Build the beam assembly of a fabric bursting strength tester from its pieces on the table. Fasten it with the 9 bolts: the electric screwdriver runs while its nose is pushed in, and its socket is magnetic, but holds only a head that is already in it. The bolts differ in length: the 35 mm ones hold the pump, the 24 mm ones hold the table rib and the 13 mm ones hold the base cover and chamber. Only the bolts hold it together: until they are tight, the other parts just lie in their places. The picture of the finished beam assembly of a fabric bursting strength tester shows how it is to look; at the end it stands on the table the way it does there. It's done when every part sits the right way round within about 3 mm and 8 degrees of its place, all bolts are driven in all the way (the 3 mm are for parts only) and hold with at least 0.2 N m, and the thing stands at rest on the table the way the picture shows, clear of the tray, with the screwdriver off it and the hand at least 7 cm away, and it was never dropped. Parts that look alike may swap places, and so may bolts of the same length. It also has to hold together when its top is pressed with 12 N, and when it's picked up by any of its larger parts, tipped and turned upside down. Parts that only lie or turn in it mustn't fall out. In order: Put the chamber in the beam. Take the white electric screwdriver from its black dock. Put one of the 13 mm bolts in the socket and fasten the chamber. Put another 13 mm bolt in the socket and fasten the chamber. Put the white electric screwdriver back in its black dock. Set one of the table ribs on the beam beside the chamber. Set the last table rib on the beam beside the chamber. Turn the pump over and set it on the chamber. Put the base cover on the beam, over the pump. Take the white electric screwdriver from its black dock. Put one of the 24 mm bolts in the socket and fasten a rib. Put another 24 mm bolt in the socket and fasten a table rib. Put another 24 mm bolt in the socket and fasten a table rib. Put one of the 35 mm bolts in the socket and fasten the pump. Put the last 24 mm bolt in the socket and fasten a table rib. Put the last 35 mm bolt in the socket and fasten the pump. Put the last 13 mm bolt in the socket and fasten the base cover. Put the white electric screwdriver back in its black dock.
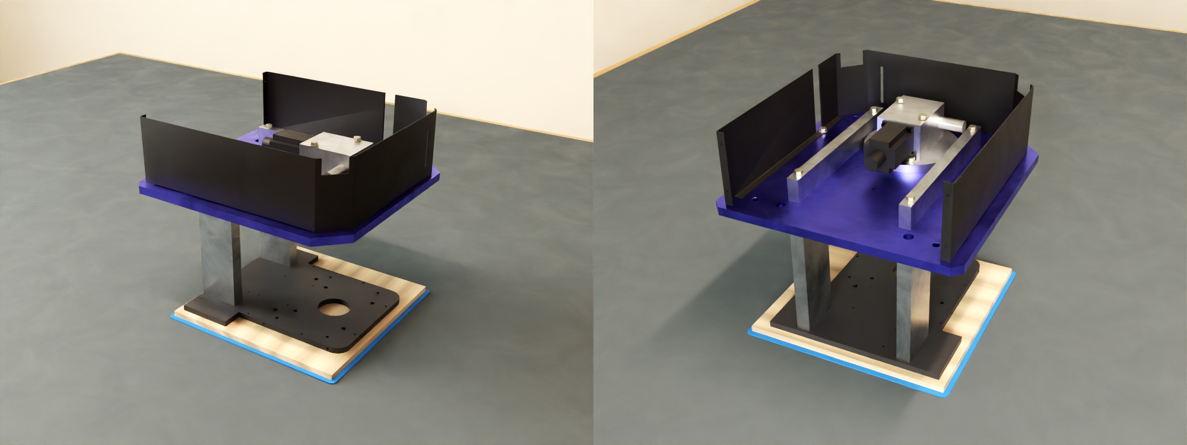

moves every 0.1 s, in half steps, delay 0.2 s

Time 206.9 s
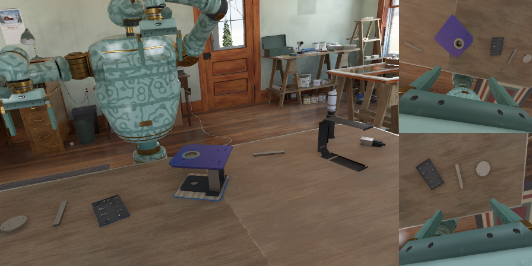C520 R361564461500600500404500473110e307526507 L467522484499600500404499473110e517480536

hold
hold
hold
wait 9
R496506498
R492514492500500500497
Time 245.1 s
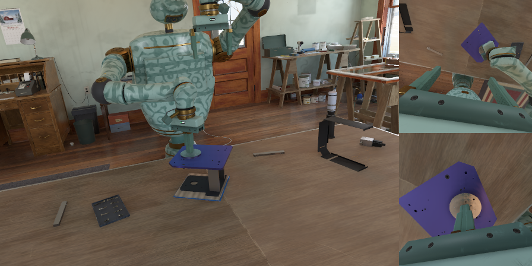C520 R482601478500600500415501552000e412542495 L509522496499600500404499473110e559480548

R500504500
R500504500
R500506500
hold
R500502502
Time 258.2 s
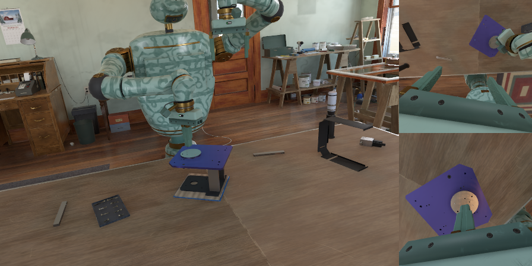C520 R481592478501600499413501550000e410537493 L529527506499600499400499509099e578489558

R452456512500484500500 L590524548502548500500
R442460512500482500500 L590524546502548500493
R438466514502482502500 L588522548500548498500
R434474516502482502500 L588522550500548498493e540532574
R432476514502482502500e436492512 L588524548502548498500
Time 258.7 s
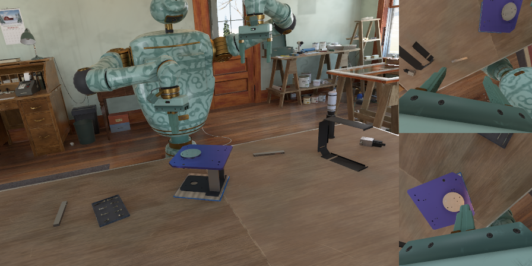C520 R468581481501600499407501537000e396531493 L554534518499600500415499552086e594502575

R430480514500482502500 L586526548502546498494e526532572
R428486514502482502500 L586528546502548500500
R428482514502482500500 L584520544500548500494
R426486518502484500500 L588526546500548498500
R428486518500484502500 L588524544500546498496
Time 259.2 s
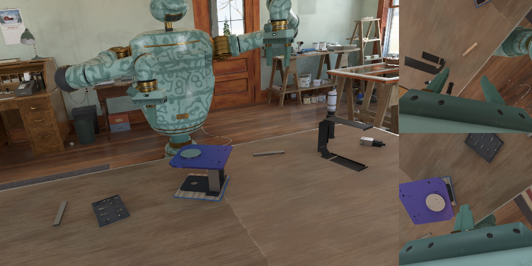C520 R448575485501600499402501520000e377528499 L577541531499600500447499585067e601512595

R430488518500482502500e438500530 L590526544500548498500
R430488518502482502500 L590526546500548498500e500522556
R428488518502482502500 L588528546502546500500
R428486518500482500500 L588528548500546498500
R430490518502482502500 L588534548500548498500
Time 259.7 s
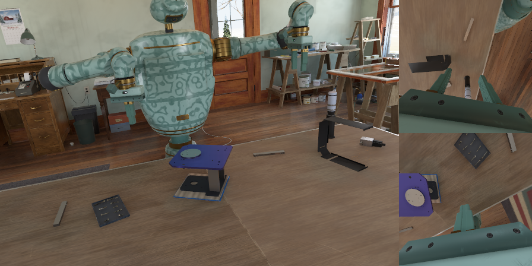C520 R427571490501600499400501502000e360527509 L604549545499600500494500600063e602519611

R432490516502484502500 L588534546500548498503
R438492514500484502500 L584536544500548498500
R446494512500486500500 L582538544500548498496e496514524
R460496510502492500500 L582540544498546500500
R476498506502494502500 L580544540498546500500
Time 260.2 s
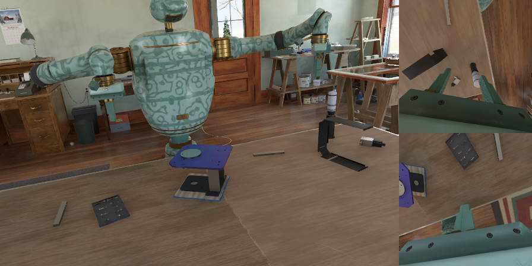C520 R412569493501600499401501488000e346526522 L626558556500600500535500594066e600522621

R490496500 L572548534500544498500
R496500500 L560550526500538498500
R498500500 L542546516500528498500
L526538510498518498500
L512526504498508498500
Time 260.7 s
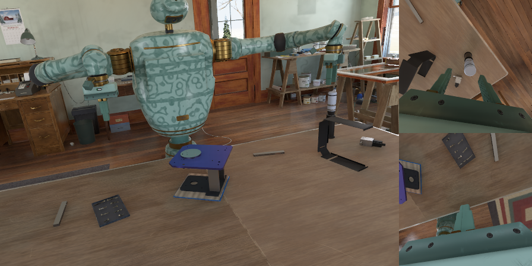C520 R408569494500600500401500485000e344526525 L644571565499600500567501575062e600523621

L504514502
L500504500500500498500
hold
hold
hold
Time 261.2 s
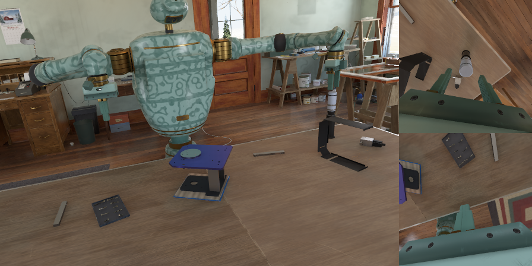C520 R408569494500600500401500485000e344526525 L645575566500600500569500572062e600523622

hold
hold
hold
hold
hold
hold
hold
L500500500
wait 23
L498504500
L496516500
L496532502
L498544504
L500552504
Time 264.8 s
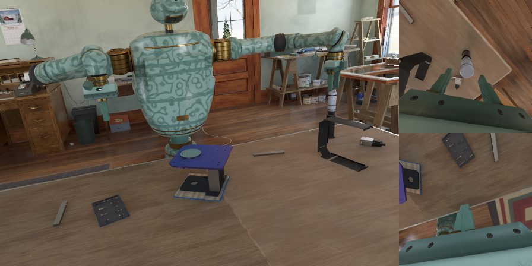C520 R408569494500600500401500485000e344526525 L645578565500600499569500572062e600524622

L500556506
L500556504
L498554504
L498548504
L500536504
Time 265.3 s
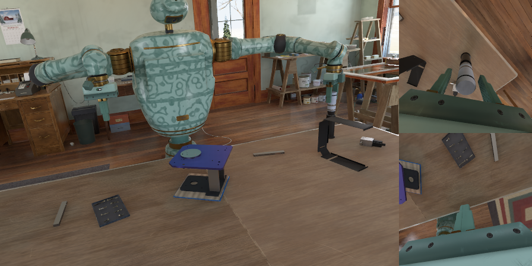C520 R408569494500600500401500485000e344526525 L645595566500600500569500572062e600525621

L500524502
L500514500
L500508498
L498504500
L500506500
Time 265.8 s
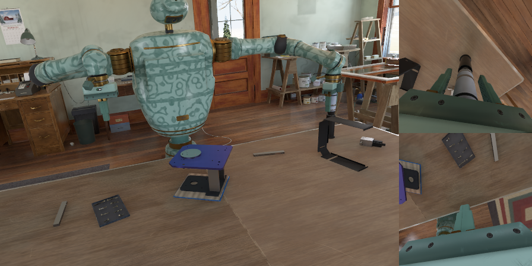C520 R408569494500600500401500485000e344526525 L645601567500600499569500572062e600525620

L500506500
L500506500500500500460
L500506500500500500460
L500506500500500502460
L500506500500500502490
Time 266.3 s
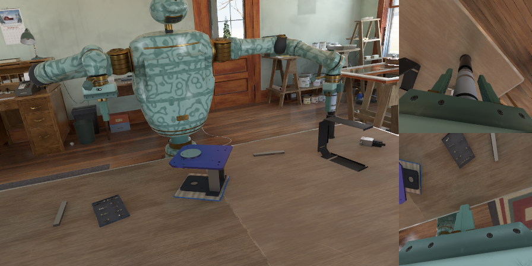C520 R408569494500600500401500485000e344526525 L645601567501600499569500572036e600525620

L500506500500500500490
L500506500500500500490
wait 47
L500502500
L500496500
L500484500
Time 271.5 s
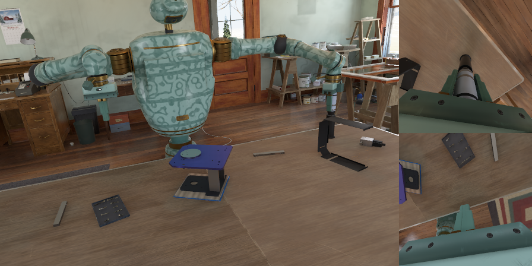C520 R408569494500600500401500485000e344526525 L645601567500600499569500572036e600525620

L500468500
L498454500
L498448502
L500448500
L500448498
